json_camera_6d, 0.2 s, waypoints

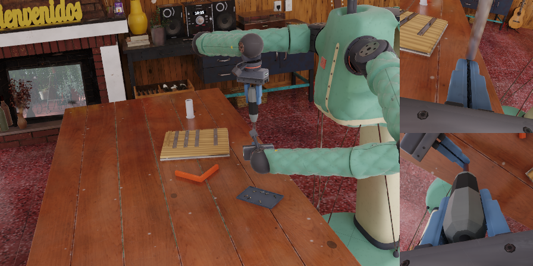R 202 -124 1708, 9 92 39, -82 -16 54, 34. L 215 47 1767, -1 -24 97, 100 -8 -1, 2. Camera 1659, -8 -92 -39
{"right": {"position": [0.202, -0.124, 1.708], "rotation": [-0.559, 0.369, -0.742, -0.825, -0.155, 0.544], "gripper": 0.034}, "left": {"position": [0.215, 0.047, 1.767], "rotation": [-0.081, -0.966, -0.244, 0.997, -0.080, -0.014], "gripper": 0.002}}

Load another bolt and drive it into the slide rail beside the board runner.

{"right": {"position": [0.202, -0.121, 1.709], "rotation": [-0.560, 0.367, -0.743, -0.825, -0.157, 0.544], "gripper": 0.000}, "left": {"position": [0.215, 0.045, 1.767], "rotation": [-0.080, -0.965, -0.252, 0.997, -0.079, -0.014], "gripper": 0.000}}
